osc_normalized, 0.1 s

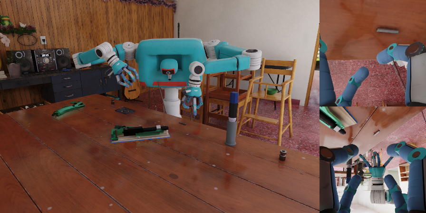R 408 -164 995, 1 65 -76, -66 58 48, 55, tips 0 -34 123, 34 0 124, 0 34 123, -34 0 123. L 402 148 850, 0 -12 -99, 25 -96 11, 20, tips 0 17 111, 90 0 114, 0 -17 111, -96 0 108. Base. Camera 1515 171 1216, -94 -16 -30, -16 99 -2

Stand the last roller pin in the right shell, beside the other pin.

[-0.034, 0.015, -0.007, 0.020, -0.016, 0.019, 0.09, 0.000, 0.000, 0.000, 0.000, 0.000, 0.000, 0.000, 0.000, 0.000, 0.000, 0.000, 0.000, -0.002, -0.031, -0.033, 0.021, 0.009, 0.114, 0.67, 0.000, 0.000, 0.000, 0.000, 0.000, 0.000, 0.000, 0.000, 0.000, 0.000, 0.000, 0.000, 0.000, 0.000, 0.000]
